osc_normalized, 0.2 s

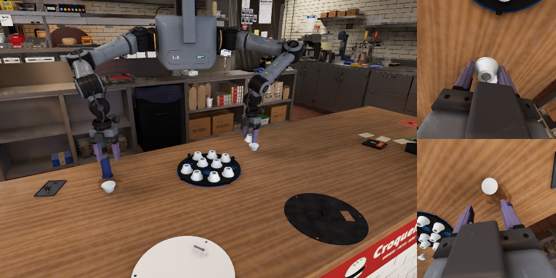R 521 -399 145, 5 2 -100, -30 -95 -4, 63. L 348 271 99, 0 0 -100, -92 -39 0, 54. Base. Camera 1487 -199 597, -90 20 -38, 21 98 0

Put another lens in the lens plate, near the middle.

[0.000, 0.000, 0.000, 0.000, 0.000, 0.000, -0.33, 0.109, -0.198, -0.008, -0.001, 0.000, 0.142, 0.20, 0.000, 0.000, 0.000]
